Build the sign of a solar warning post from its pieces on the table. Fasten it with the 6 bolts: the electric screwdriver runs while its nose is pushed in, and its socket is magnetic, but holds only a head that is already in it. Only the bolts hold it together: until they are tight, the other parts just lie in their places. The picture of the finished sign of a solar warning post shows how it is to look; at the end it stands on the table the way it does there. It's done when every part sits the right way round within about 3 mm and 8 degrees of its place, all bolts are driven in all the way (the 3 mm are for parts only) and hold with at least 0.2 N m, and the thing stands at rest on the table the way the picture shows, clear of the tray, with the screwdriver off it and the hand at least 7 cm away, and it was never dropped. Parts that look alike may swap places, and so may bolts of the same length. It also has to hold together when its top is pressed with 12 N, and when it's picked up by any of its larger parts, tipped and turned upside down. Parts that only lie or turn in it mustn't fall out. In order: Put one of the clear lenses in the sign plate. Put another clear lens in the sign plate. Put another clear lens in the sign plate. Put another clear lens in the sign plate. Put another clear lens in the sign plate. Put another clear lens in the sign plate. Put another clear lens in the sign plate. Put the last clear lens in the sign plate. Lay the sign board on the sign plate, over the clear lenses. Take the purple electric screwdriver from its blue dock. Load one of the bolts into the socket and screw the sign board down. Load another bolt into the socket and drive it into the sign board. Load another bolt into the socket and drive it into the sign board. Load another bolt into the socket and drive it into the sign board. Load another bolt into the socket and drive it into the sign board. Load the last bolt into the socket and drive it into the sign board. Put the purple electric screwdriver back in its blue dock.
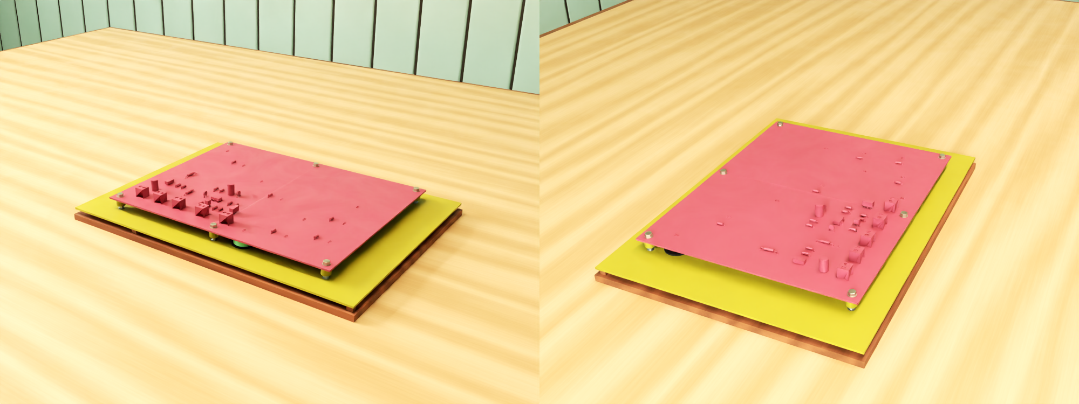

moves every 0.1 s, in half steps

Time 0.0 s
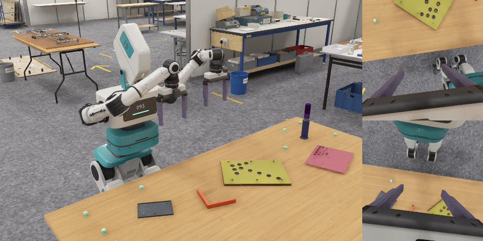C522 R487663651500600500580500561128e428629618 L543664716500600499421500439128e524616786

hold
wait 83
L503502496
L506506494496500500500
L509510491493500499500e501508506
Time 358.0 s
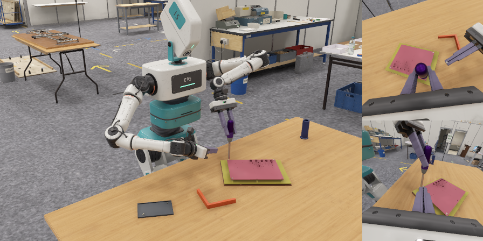C522 R538697637567538564569500428002e422667619 L558683653523582448409500460032e604607727

hold
hold
hold
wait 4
L500500504
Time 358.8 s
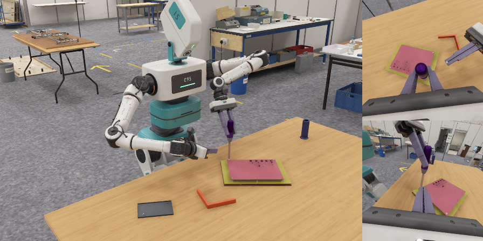C522 R538697637567538564569500428002e422667619 L558684653523582448409500460032e604607727

L501502506
L500504504
hold
L500500500
L500500500
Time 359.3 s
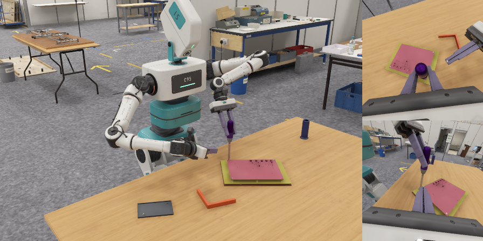C522 R538697637567538564569500428002e422667619 L558684654523582448409500460032e604607727

hold
L498502501
L498502501
L498502501
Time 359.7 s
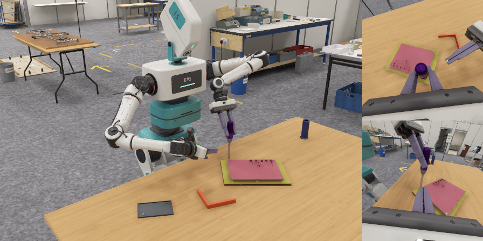C522 R538697637567538564569500428002e422667619 L558685654523582448409500459032e604607727

L500502500
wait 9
L498498501
hold
hold
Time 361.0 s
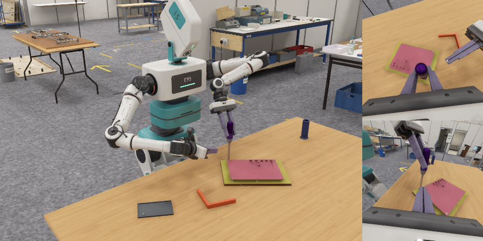C522 R538697637567538564569500428002e422667619 L558685654523582448409500459032e604608727

L498498501
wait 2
L500500500
L502502499
L500504500
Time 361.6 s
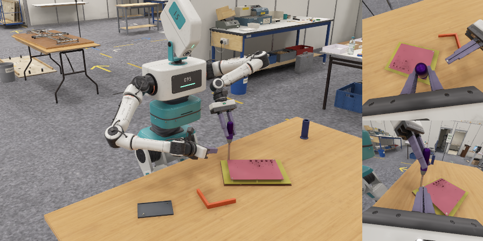C522 R538697637567538564569500428002e422667619 L558686654523582448409500460032e604608726

hold
hold
L501500502
hold
hold
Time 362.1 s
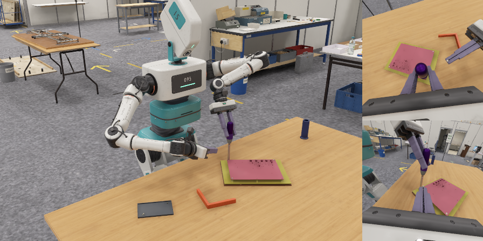C522 R538697637567538564569500428002e422667619 L558686654523582447409500460032e604608727

hold
L500500500
L502500499
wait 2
L501500502
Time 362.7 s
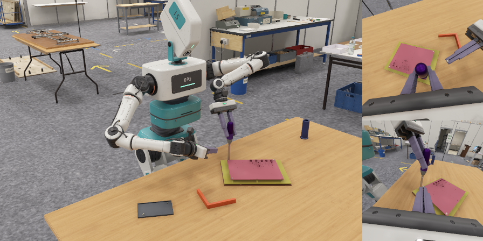C522 R538697637567538564569500428002e422667619 L558686654523582448409500460032e604608727

hold
L499500503
L496500502
hold
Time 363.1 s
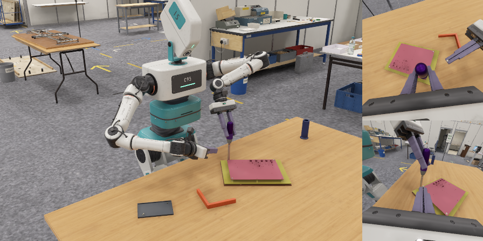C522 R538697637567538564569500428002e422667619 L558686654523582447409500459032e604608727

L497500499
L498500496
hold
L501500497
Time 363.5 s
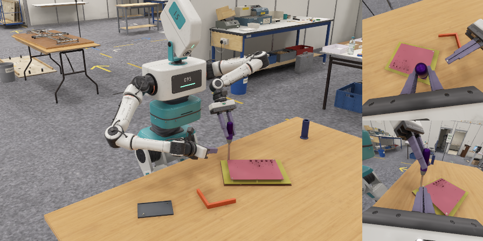C522 R538697637567538564569500428002e422667619 L558686654524582448409501459032e604608726

L504502498
L504502500
L504502503
L502502504
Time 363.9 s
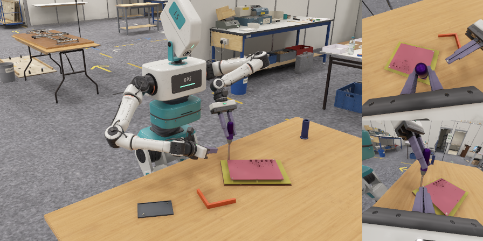C522 R538697637567538564569500428002e422667619 L558686654523582447409499460032e604608727

L500502504
hold
L498504501
L499506498e493494490
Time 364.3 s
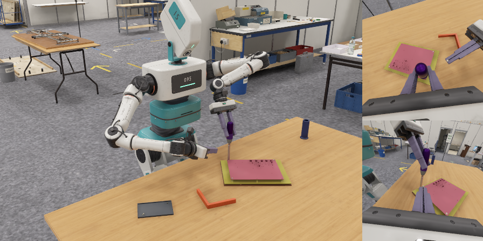C522 R538697637567538564569500428002e422667619 L558686654523582447409500459032e604608727

L499510498
L500510500
L500510500
hold
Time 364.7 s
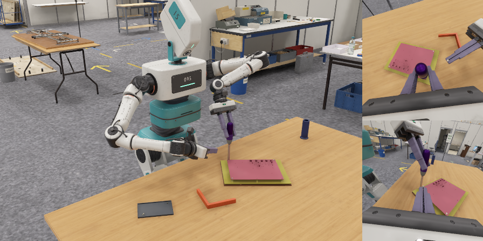C522 R538697637567538564569500428002e422667619 L558687654523582447409500459032e604608726

hold
hold
hold
hold
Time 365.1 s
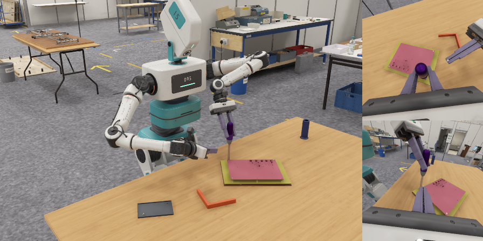C522 R538697637567538564569500428002e422667619 L558687654523582447409500459032e604608726

hold
L499508498
hold
hold
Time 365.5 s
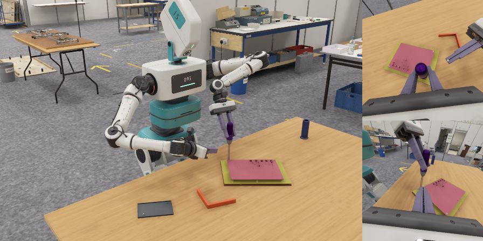C522 R538697637567538564569500428002e422667619 L558687654524582447409500459032e604608726

hold
hold
hold
hold
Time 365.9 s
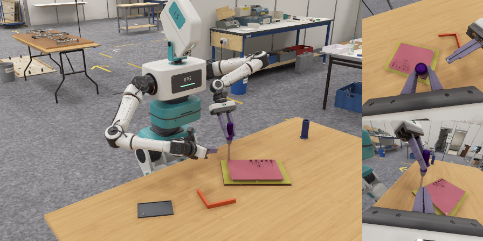C522 R538697637567538564569500428002e422667619 L558687654523582448409500459032e604608726

hold
L502508499
hold
hold
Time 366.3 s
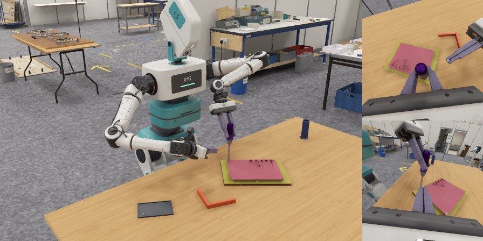C522 R538697637567538564569500428002e422667619 L558687654523582447409500459032e604608726

hold
hold
hold
hold
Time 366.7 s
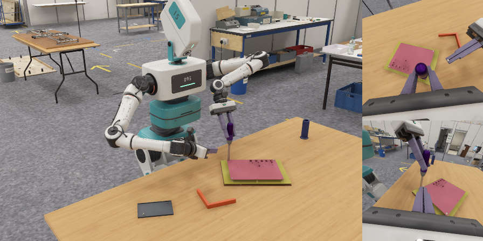C522 R538697637567538564569500428002e422667619 L558687654523582447409500459032e604608726

L500508500
hold
hold
hold
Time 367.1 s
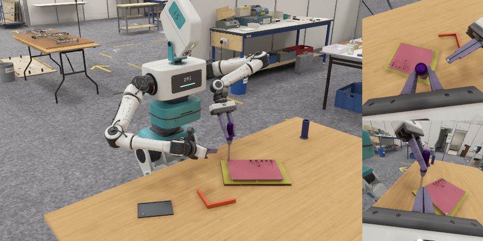C522 R538697637567538564569500428002e422667619 L558687654523582447409500459032e604608726

L501508497
hold
hold
hold
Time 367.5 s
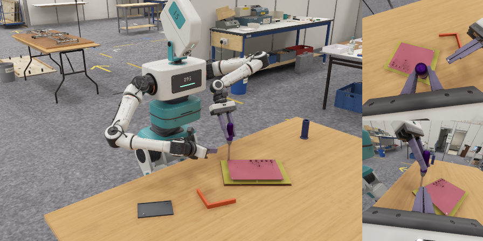C522 R538697637567538564569500428002e422667619 L558688654524582448409500458032e604608726

hold
hold
hold
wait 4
L500500500
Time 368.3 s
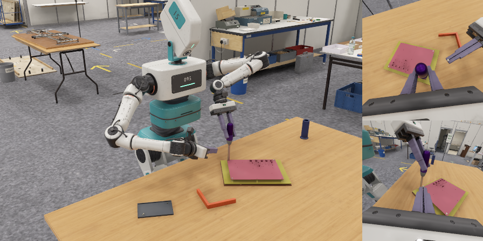C522 R538697637567538564569500428002e422667619 L558688654523582448409500459032e604608726

L500492500
L500490500
L500486500
L499478498
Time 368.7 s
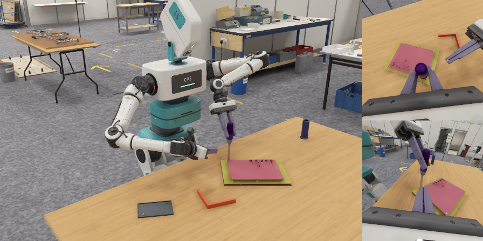C522 R538697637567538564569500428002e422667619 L558686654523582448409500460032e604607727

L499478498
L500488500
hold
hold
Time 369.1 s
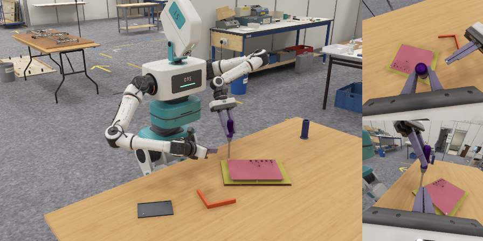C522 R538697637567538564569500428002e422667619 L558683654523582448409500460032e604606727

hold
hold
L500498500
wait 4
R504502503 L500492500
R513506511 L500478500
R522512520 L500458500
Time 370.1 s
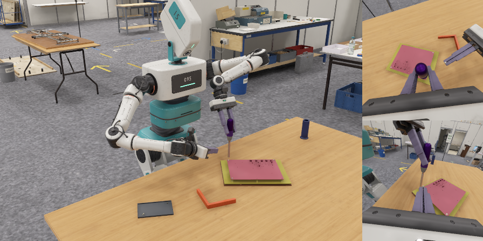C522 R539697638567538564569500428002e423668619 L558681654523582448409500460032e604605728

R531518529 L498434501
R532520530 L494422497500502500500
R527514524 L484422483500508500500
R516508517 L473432467499512498500
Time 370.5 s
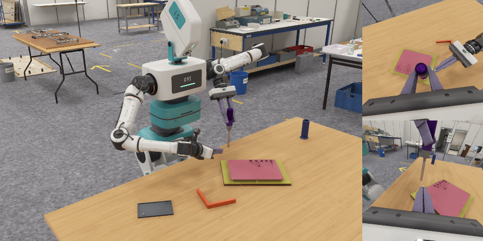C522 R546701644567538564569500428002e428671620 L556665653522582447408500462032e602597732

R506504508 L464446454497518499500
L463458452497520499500e480484479
L470470461497516499500
L481480476497510499500
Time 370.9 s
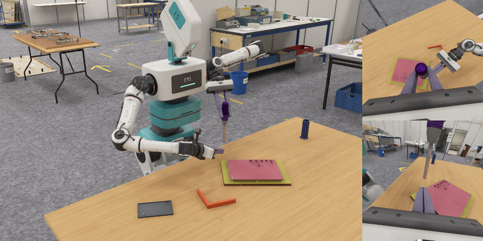C522 R546702645567538564569500428002e429672620 L549656643515582444403501474032e598593727

R500498500 L492490489
hold
hold
hold
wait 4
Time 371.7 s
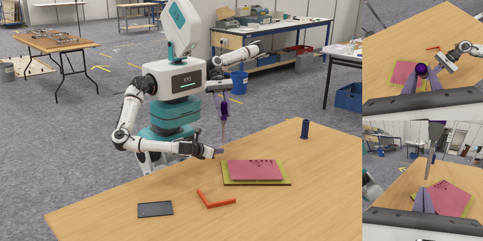C522 R546701645567538564569500428002e429672620 L548655642514581444403500476032e597593726

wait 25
L498504501
L495514503
L495520503
L497520504
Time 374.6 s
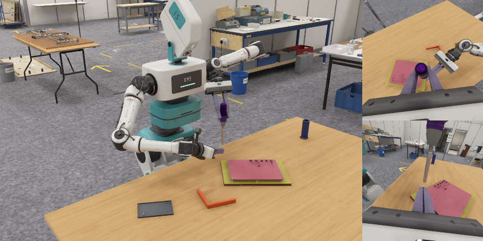C522 R546701645567538564569500428002e429672620 L547658642514581443403500476032e597594725

L499520503
L502514499
L502508499
L500504500
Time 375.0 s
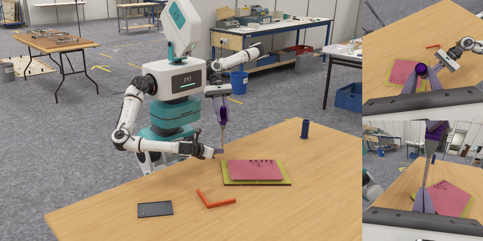C522 R546701645567538564569500428002e429672620 L547661642514581444403500476032e598596724

L500502500
L499502498
hold
L501500502
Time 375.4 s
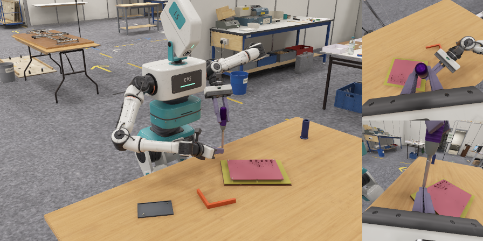C522 R546701645567538564569500428002e429672620 L547662642514581444403500476032e598596724

L500500504
L498500505
hold
L496498500
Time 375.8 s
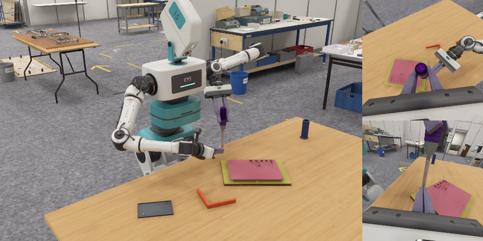C522 R546701645567538564569500428002e429672620 L547662642514581443403500476032e598596724

hold
L496498497501500502500
L499500498
L500500500
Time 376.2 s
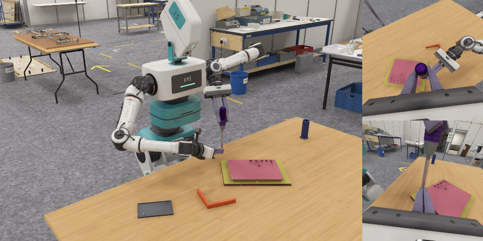C522 R546701645567538564569500428002e429672620 L547662642514582444403500476032e597596724

L503500501
hold
hold
hold
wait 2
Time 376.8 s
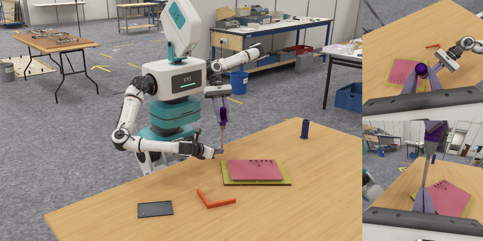C522 R547701645567538564569500428002e429672620 L547662642514582444403500476032e598596724

L503500501500480500500
L505500502500442500500
L505498504502418499500e414460424
L506498506499410498500
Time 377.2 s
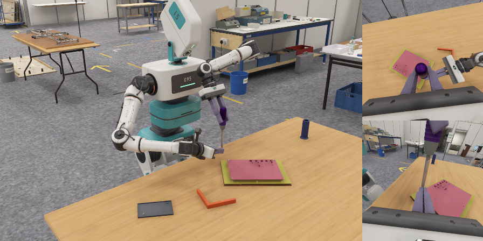C522 R546701645567538564569500428002e429672620 L548662643538582457424501435032e587591714

L509500509499410498500
L507500510500410500500
L503500510498426501500
L499500507497452499500
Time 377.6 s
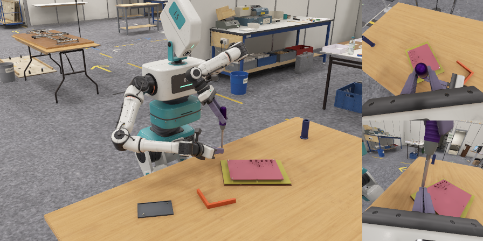C522 R546701645567538564569500428002e429672620 L549662645556581486476500403032e570590701

L501500502500498500500
L499500494500556500500
L497500490500590500500
L494500492501598502500
